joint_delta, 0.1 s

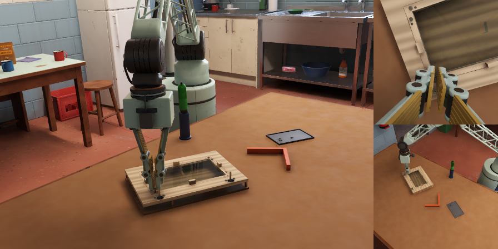R joints 114 51 75 0 51 -3, -361 -874 64, -2 -4 -100, 93 -37 0, 5. Torso joints 5. Base. Camera -535 -1809 574, 26 90 -35, 95 -30 -5

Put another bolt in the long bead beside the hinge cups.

R500502501500497500499
